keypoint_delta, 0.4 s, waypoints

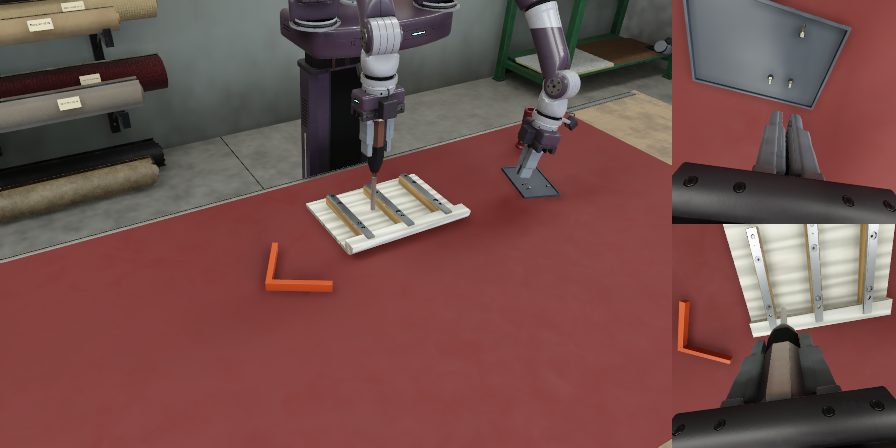R 88 562 1065, 1 100 -1, 88 -1 48, 33. L 470 725 1251, -20 98 -5, 24 0 -97, 7. Base. Camera 1543, 1 58 81, 100 -1 0

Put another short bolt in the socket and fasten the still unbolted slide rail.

R474516486527500516468501485 L499500500502500495500500504 B500500500
